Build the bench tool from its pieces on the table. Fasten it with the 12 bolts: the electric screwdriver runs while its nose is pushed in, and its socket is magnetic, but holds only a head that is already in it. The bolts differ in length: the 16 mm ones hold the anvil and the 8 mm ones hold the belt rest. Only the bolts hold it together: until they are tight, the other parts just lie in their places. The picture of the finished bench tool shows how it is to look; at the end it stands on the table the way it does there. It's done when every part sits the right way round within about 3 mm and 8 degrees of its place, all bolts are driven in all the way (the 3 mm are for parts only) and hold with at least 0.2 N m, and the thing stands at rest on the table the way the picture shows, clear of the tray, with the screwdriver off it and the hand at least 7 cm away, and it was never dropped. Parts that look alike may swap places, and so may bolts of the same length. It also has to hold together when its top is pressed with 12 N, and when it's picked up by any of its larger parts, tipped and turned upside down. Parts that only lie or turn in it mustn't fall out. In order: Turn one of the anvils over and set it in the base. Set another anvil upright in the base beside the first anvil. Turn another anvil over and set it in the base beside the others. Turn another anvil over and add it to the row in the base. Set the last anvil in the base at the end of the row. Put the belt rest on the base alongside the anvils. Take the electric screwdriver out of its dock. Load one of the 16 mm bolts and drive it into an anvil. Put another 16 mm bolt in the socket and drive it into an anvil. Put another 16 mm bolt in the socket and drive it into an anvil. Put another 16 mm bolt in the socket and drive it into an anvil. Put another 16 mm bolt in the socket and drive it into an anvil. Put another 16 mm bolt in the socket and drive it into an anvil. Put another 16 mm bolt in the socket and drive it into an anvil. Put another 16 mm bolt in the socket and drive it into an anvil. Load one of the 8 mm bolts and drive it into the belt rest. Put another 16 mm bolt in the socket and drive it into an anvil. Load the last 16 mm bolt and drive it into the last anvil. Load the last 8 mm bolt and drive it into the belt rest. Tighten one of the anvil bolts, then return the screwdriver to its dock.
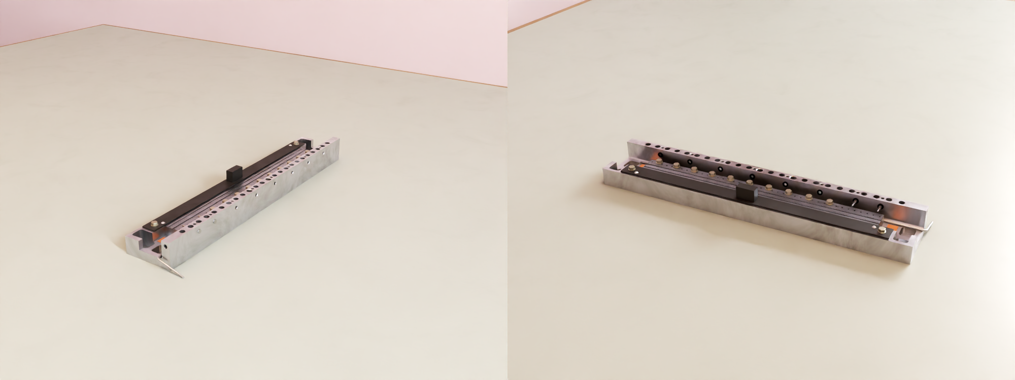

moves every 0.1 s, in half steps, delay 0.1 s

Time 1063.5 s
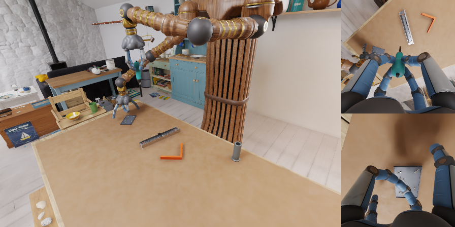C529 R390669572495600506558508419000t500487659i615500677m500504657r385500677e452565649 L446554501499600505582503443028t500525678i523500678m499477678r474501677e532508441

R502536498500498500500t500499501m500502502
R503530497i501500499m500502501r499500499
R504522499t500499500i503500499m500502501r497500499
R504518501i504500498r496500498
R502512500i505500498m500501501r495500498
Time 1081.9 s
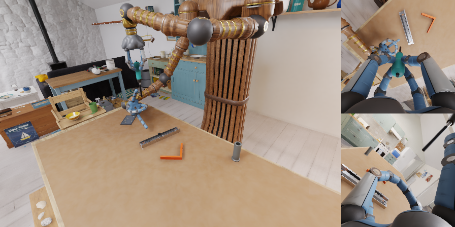C529 R442630505562482424422500437000t500492663i640500662m500507662r360500663e483610613 L446554501499600505582503443028t500525678i523500679m499477678r474501677e532508441

R515496485
hold
hold
hold
hold
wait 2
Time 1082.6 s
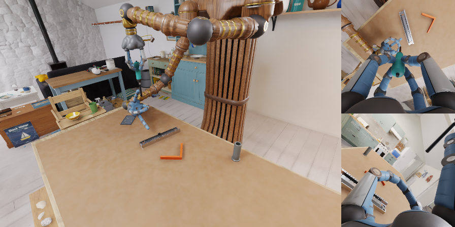C529 R445629501562482423422500437000t500492663i640500662m500507662r360500663e485611612 L446554501499600505582503443028t500525678i523500678m499477678r474501677e532508441

hold
hold
hold
Li461499472
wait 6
L504496501500502500500
L504504499500506500500
L504512499500510500500
L504522499500516500500
L504528499500524500500
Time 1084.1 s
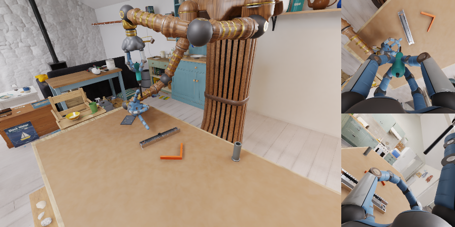C529 R445629501562482423422500437000t500492663i640500662m500507662r360500663e485611612 L446556501500600505579503438028t500525678i523500678m499477678r474501677e532509441

L504536499500528500500e498518500
L502538500500530500500
L502538500500528500500
R504498501 L502536500500526502500r544498467
L502528500500522502500
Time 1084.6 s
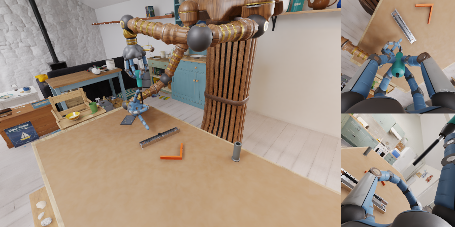C529 R445629501562482423422500437000t500492663i640500662m500507662r360500663e485611611 L446566501502600505562503421028t500525678i523500678m499477678r474501677e532515442

L502522500500520500500
L502516500500514500500
L504512499500510500500
L504506499498506502500e498498502
Re492498500 L504502499498504502500
